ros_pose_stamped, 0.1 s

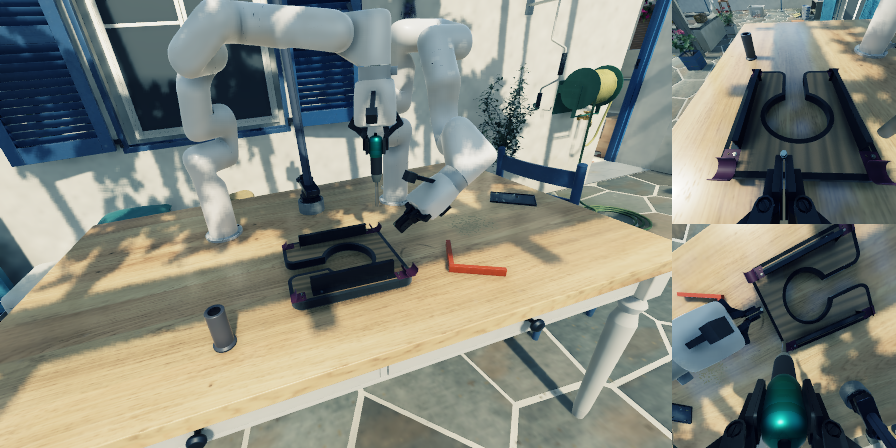R 354 125 308, 0 0 -100, -47 -88 0, 36. L 443 162 115, -1 -82 -58, -100 3 -2, 2. Camera 1072 -183 487, -86 22 -46, 29 95 -8
right_pose: {position: {x: 0.3538, y: 0.1247, z: 0.3078}, orientation: {x: 0.970, y: -0.241, z: 0.000, w: 0.001}}
right_gripper: {position: 0.0362}
left_pose: {position: {x: 0.4432, y: 0.1619, z: 0.1150}, orientation: {x: 0.616, y: -0.640, z: 0.328, w: 0.322}}
left_gripper: {position: 0.0019}

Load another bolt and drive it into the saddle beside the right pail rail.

right_pose: {position: {x: 0.3923, y: 0.1314, z: 0.3185}, orientation: {x: 0.977, y: -0.214, z: -0.001, w: 0.002}}
right_gripper: {position: 0.0000}
left_pose: {position: {x: 0.4440, y: 0.1667, z: 0.1148}, orientation: {x: 0.610, y: -0.614, z: 0.355, w: 0.352}}
left_gripper: {position: 0.0000}
